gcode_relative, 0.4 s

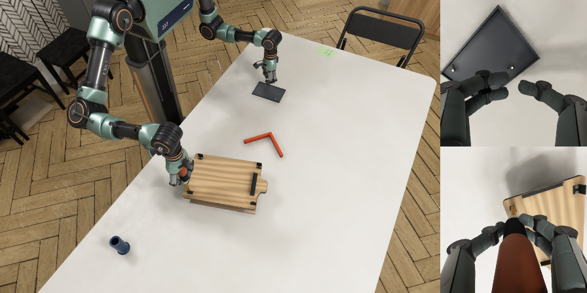R 436 -468 200, 3 1 -100, -8 100 1, 18, tips 0 -18 145, 12 15 145, -12 18 146. L 423 253 46, 0 1 -100, -76 66 1, 11, tips 0 14 130, 12 -14 131, -12 -14 131. Base. Camera 829 -781 1088, -32 45 -83, 86 52 -5

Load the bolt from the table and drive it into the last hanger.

T1 G91 G1 X-0.8 Y0.5 Z-6.5 A0.0 B0.0 C0.0 S3.0
T2 G91 G1 X-0.3 Y0.1 Z0.1 A0.0 B0.0 C0.0 S10.7
